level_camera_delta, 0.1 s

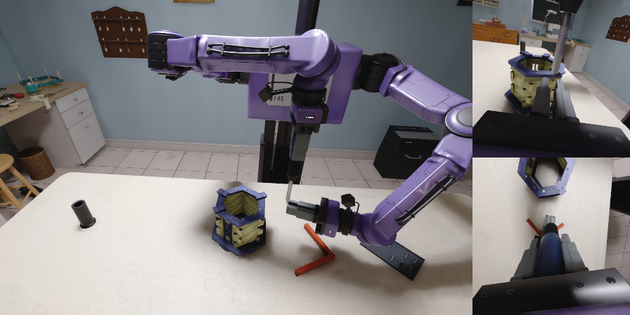R 151 286 460, 1 100 1, 7 -1 100, 35. L 162 474 454, -91 6 40, 40 0 92, 11. Base. Camera 620, 1 56 83, 100 -1 0

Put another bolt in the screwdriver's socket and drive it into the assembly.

R478477495500500500490 L530506490485500497500 B500500500
